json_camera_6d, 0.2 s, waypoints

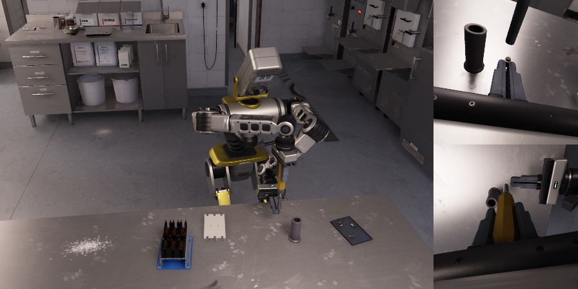R 239 115 1499, 0 87 49, -30 -47 83, 30. L 235 262 1613, 11 70 -71, -99 3 -13, 3. Base. Camera 1864, 0 -87 -49
{"right": {"position": [0.239, 0.115, 1.499], "rotation": [-0.955, 0.145, -0.259, -0.297, -0.470, 0.831], "gripper": 0.030}, "left": {"position": [0.235, 0.262, 1.613], "rotation": [0.068, -0.717, -0.694, -0.992, 0.028, -0.126], "gripper": 0.003}, "base": [0.000, 0.000, 0.000]}

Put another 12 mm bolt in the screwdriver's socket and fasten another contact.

{"right": {"position": [0.239, 0.114, 1.499], "rotation": [-0.956, 0.142, -0.257, -0.294, -0.465, 0.835], "gripper": 0.000}, "left": {"position": [0.231, 0.273, 1.598], "rotation": [0.032, -0.733, -0.680, -0.994, 0.050, -0.101], "gripper": 0.000}, "base": [0.000, 0.000, -0.001]}
